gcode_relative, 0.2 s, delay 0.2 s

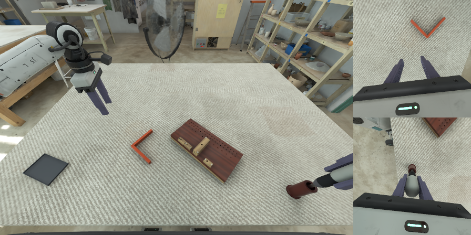R 261 -457 182, 0 0 -100, 98 -18 0, 34. L 539 297 199, 0 -1 -100, -99 -17 0, 60. Base. Head 0 48. Camera 149 0 560, 67 0 -74, 0 -100 0

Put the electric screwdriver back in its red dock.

T1 G91 G1 X0.2 Y0.7 Z-11.3 A0.0 B0.0 C0.0 S0.5
